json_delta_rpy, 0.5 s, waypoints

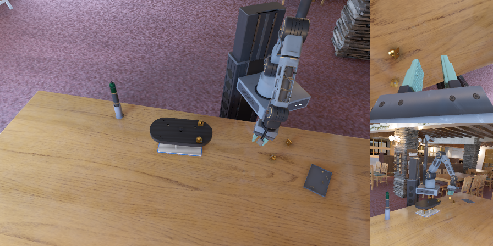R 349 -240 124, -12 -13 -98, -63 -76 18, 36. Base. Camera 969 -854 1088, -63 25 -73, 35 94 1

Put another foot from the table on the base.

{"arm": {"position": {"x": 19.7, "y": 162.4, "z": -32.8}, "rotation": {"roll": -4.6, "pitch": -11.6, "yaw": -32.8}}}
